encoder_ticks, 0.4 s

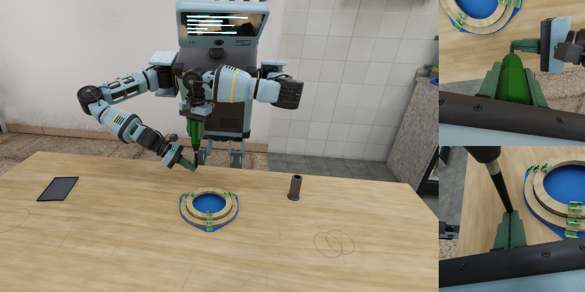R joints 104 52 -105 121 -73 22 -46, 397 -52 75, 0 83 -55, 100 0 -1, 0. L joints 126 8 -84 102 99 -95 73, 400 -37 228, -1 -1 -100, -36 -93 1, 33. Torso joints 386. Base. Camera 1271 146 656, -88 -9 -47, -12 99 2
3230,2638,856,3420,1218,2296,1524,0,3481,2144,1090,3212,3180,971,2883,33,386,0,0,2048

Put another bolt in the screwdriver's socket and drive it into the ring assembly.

3230,2639,857,3421,1220,2297,1522,0,3477,2141,1094,3213,3175,964,2815,0,386,0,0,2048
